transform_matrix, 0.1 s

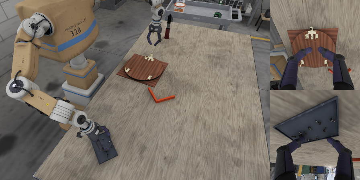R 483 -464 20, 41 18 -89, -40 92 0, 66, tips 0 -38 146, 0 44 147. L 478 278 169, -4 0 -100, 100 -9 -4, 15, tips 0 16 146, 0 -16 146. Base. Camera 760 -808 824, -25 65 -71, 93 37 1
right matrix: -0.822 -0.396 0.410 0.483 -0.352 0.918 0.181 -0.464 -0.448 0.005 -0.894 0.020; gripper: 0.066; thumb: 0.000 -0.038 0.146; index: 0.000 0.044 0.147
left matrix: 0.089 0.995 -0.042 0.478 0.996 -0.089 0.002 0.278 -0.002 -0.042 -0.999 0.169; gripper: 0.015; thumb: 0.000 0.016 0.146; index: 0.000 -0.016 0.146
base: 0.000 0.000 0.000

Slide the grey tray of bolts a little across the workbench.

right matrix: -0.822 -0.414 0.391 0.472 -0.376 0.910 0.172 -0.471 -0.427 -0.005 -0.904 0.016; gripper: 0.051; index: 0.000 0.034 0.146
left matrix: 0.089 0.995 -0.041 0.478 0.996 -0.089 0.002 0.278 -0.002 -0.041 -0.999 0.170; index: 0.000 -0.015 0.146
